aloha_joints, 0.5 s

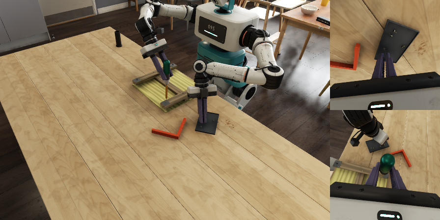R joints 107 11 -98 63 -45 66 130, 530 100 198, -7 62 -78, 99 11 0, 32. L joints 85 50 -88 111 -115 103 -58, 476 310 34, 20 37 -91, -89 45 -1, 6. Torso joints 228. Base. Camera 1138 889 839, -46 -61 -65, -80 60 -1
[1.481, 0.877, -1.539, 1.943, -2.006, 1.795, -1.015, 0.04, 1.862, 0.195, -1.710, 1.107, -0.787, 1.159, 2.272, 0.25, 0.228, 0.000, 0.000, 0.000]

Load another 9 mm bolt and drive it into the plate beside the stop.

[1.456, 0.873, -1.552, 1.949, -2.027, 1.782, -0.985, 0.06, 1.849, 0.201, -1.716, 1.117, -0.792, 1.145, 2.267, 0.00, 0.228, 0.000, 0.000, 0.000]
